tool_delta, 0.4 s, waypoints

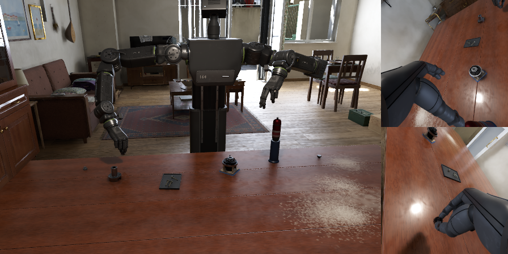R -311 520 1166, 0 100 0, 75 0 -66, 2, tips 13 28 104, 14 47 105, 5 37 56, -8 35 50, -18 34 45. L 319 305 1149, -1 100 0, 65 1 76, 81, tips 13 10 103, 20 -89 104, 5 -90 105, -8 -33 56, -18 -33 50. Base. Camera 582, 0 33 94, 100 1 0

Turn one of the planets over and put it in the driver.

R496497503500500500498t501505498i501495499m500500500r500500500l500500500 L504496499500500500499t500500500i499501500m500500500r500500500l500500500 B500420499
